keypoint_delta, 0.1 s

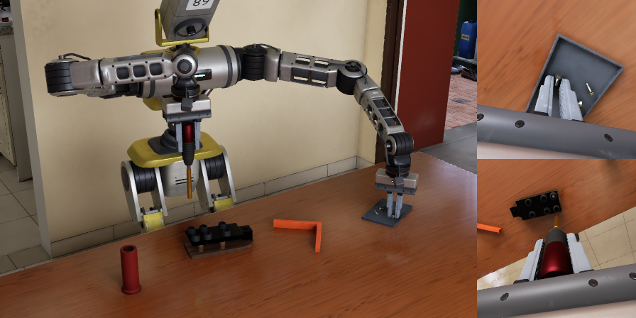R -127 627 1589, 0 100 0, -95 0 -32, 32. L 437 901 1756, 0 100 0, -92 0 38, 11. Base. Camera 916, 0 39 92, 100 0 0

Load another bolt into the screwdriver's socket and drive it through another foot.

R500499500490500497509500503 L500501501500500499500500499 B500500500
